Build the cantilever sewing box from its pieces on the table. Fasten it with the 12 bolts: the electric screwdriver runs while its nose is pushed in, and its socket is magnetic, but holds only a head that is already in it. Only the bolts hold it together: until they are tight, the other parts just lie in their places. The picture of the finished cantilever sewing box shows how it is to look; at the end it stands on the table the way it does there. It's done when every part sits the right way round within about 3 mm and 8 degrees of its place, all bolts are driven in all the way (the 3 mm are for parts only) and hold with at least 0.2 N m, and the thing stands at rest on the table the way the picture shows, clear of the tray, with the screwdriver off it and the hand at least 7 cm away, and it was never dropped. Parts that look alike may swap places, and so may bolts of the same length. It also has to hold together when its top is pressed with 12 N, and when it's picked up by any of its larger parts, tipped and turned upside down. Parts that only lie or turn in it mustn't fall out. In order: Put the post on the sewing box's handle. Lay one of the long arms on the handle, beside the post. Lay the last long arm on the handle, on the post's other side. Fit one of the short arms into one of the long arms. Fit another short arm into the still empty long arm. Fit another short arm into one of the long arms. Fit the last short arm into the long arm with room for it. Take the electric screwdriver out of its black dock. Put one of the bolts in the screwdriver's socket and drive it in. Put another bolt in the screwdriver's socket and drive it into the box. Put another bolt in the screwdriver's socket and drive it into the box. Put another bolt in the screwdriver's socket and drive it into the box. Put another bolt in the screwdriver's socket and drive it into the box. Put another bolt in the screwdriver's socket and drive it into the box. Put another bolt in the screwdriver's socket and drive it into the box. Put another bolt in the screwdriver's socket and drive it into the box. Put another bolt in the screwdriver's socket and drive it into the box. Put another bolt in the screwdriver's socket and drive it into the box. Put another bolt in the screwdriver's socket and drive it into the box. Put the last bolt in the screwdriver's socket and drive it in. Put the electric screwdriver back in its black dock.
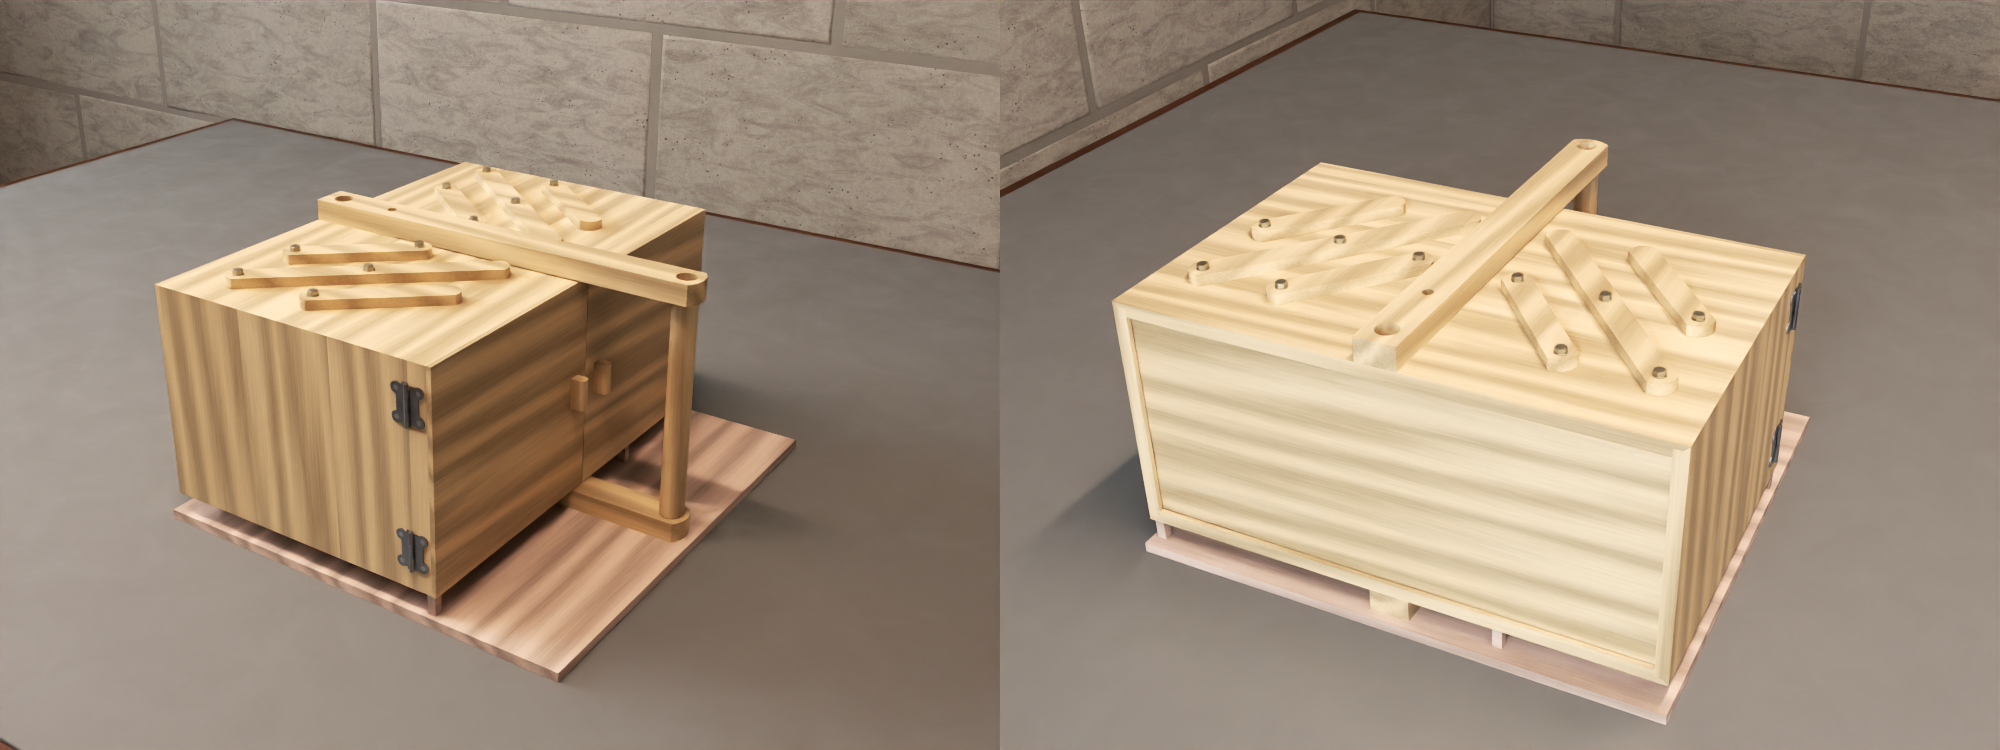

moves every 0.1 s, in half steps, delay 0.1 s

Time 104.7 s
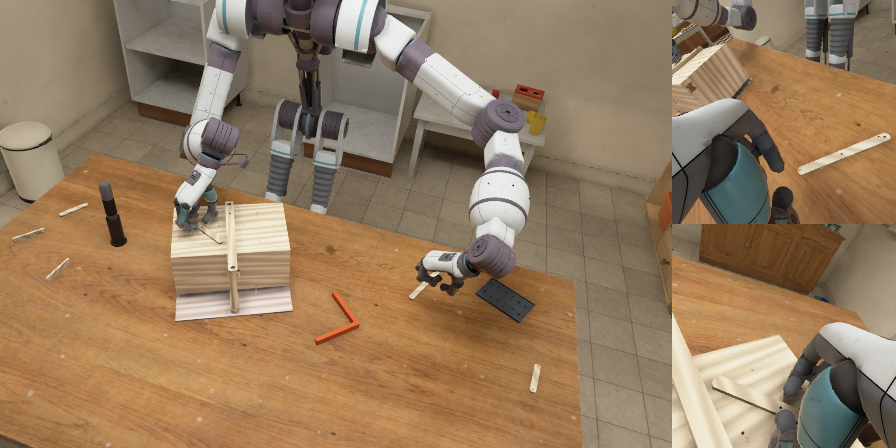C541 R429743518507600494430501428007t524539633i526578636m509554592e406752629 L592760490506600507583499445009t524463633i526421635m509446593e631679571

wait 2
R499498502t500499500
R494488506
R487476512
R479464519
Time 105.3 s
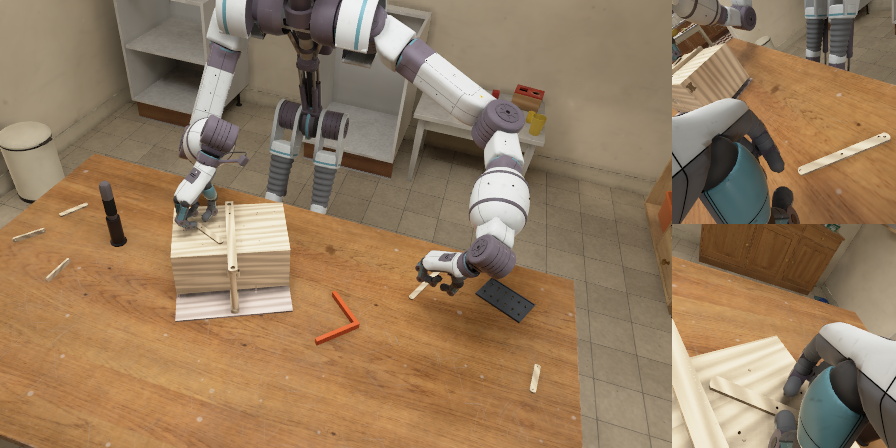C541 R428741519508600494430501428008t524538633i526578636m509554592e405751629 L592760490505600507583499445009t524463633i526421635m509446593e631679571

R471458528e473490500
R462450535
R457446538
R462454535
